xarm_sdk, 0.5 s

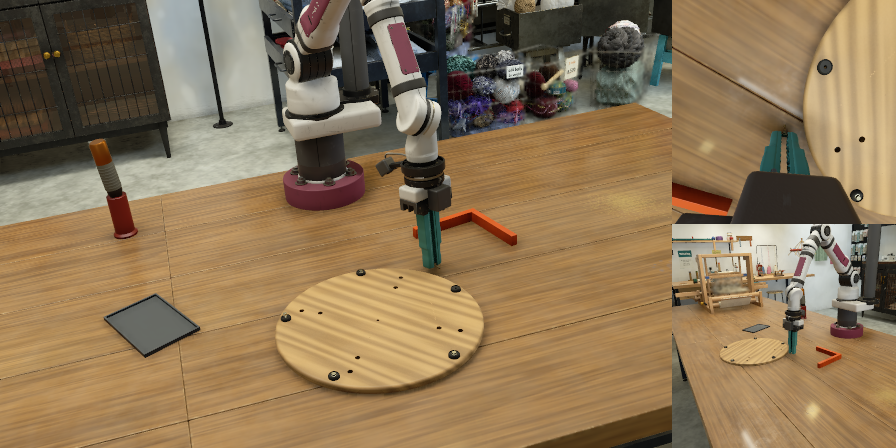R 390 88 22, 7 2 -100, 42 -91 2, 6. Camera 1395 -280 634, -88 19 -45, 26 96 -10
arm.set_servo_cartesian([390.2, 88.0, 22.0, 179.1, -4.1, 25.1])
arm.set_gripper_position(64)

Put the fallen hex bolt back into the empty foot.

arm.set_servo_cartesian([408.1, 87.4, 31.9, 169.9, 16.4, 53.7])
arm.set_gripper_position(3)
